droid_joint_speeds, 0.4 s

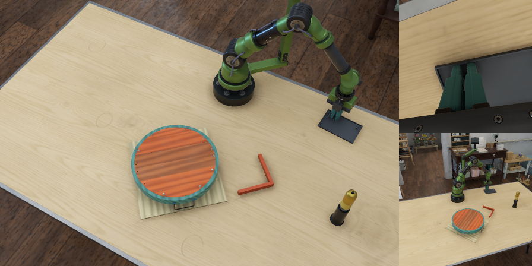R joints -52 35 3 105 -15 46 97, 244 342 15, 0 0 -100, 79 62 0, 8. Camera 1132 -463 1468, -54 15 -83, 28 96 -1

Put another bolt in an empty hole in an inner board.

[0.00, -0.02, 0.00, 0.00, 0.00, 0.02, -0.01, 1.00]
